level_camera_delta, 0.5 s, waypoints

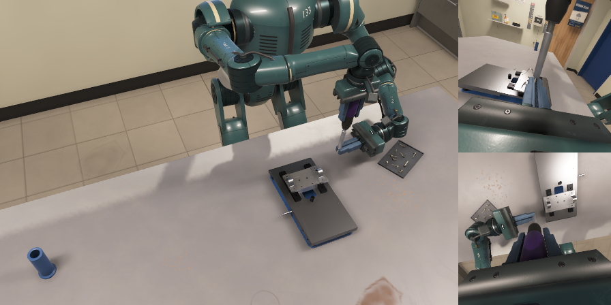R 336 809 858, 0 100 0, -93 0 -36, 35. L 344 961 861, -92 10 -39, -39 -1 92, 3. Base. Camera 1091, 0 75 66, 100 0 0

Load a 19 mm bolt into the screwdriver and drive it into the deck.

R500505500500500500465 L500498500500500501498 B500500500
